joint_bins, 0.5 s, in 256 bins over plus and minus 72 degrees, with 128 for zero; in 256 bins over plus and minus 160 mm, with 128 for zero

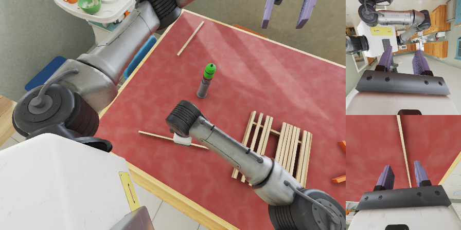R joints 76 -10 -97 106 73 -96 -23, 287 150 99, 9 -8 -99, -64 -77 0, 50. L joints 87 41 -57 78 144 -108 95, 503 211 441, -53 -67 -51, 64 -72 28, 50. Torso joints 356. Base. Head 64 68. Camera 185 51 639, 16 34 -93, 90 -44 0

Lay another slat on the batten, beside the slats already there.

117 138 121 124 119 144 117 53 128 128 128 128 128 128 128 135 128 128 128 128 128 128
